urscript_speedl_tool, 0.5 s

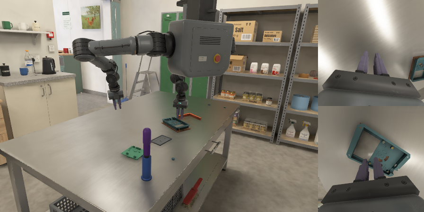R 158 489 1346, -1 100 0, -95 -1 30, 18. L -268 419 1321, 8 98 19, 94 -13 32, 20. Base. Camera 561, 1 29 96, 100 -3 0

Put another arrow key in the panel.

speedl(in_tool([0.000, 0.000, 0.000, 0.00, 0.00, 0.00]), a=5) # right
rq_move(206) # right
speedl(in_tool([0.000, 0.000, 0.000, 0.00, 0.00, 0.00]), a=5) # left
rq_move(200) # left
set_base([0.001, 0.001, -0.002])
